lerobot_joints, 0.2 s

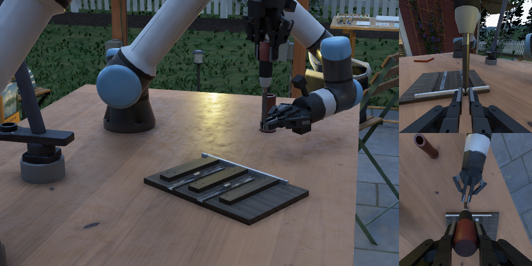R joints 47 38 48 86 91 -14, 481 218 1040, 0 -1 -100, 87 -50 1, 31. L joints -13 40 93 51 53 6, 497 234 859, -64 -76 -12, -76 65 0, 11. Camera 687 -1263 1324, -23 92 -31, 97 24 0
{"right_j1.pos": 46.7, "right_j2.pos": 38.3, "right_j3.pos": 48.1, "right_j4.pos": 86.1, "right_j5.pos": 90.7, "right_j6.pos": -13.6, "right_grip.pos": 37, "left_j1.pos": -12.8, "left_j2.pos": 39.7, "left_j3.pos": 92.7, "left_j4.pos": 51.3, "left_j5.pos": 53.2, "left_j6.pos": 5.5, "left_grip.pos": 13}

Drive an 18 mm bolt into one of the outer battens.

{"right_j1.pos": 46.7, "right_j2.pos": 38.3, "right_j3.pos": 47.2, "right_j4.pos": 85.2, "right_j5.pos": 90.7, "right_j6.pos": -13.6, "right_grip.pos": 12, "left_j1.pos": -12.8, "left_j2.pos": 39.7, "left_j3.pos": 92.7, "left_j4.pos": 51.3, "left_j5.pos": 53.2, "left_j6.pos": 5.5, "left_grip.pos": 13}
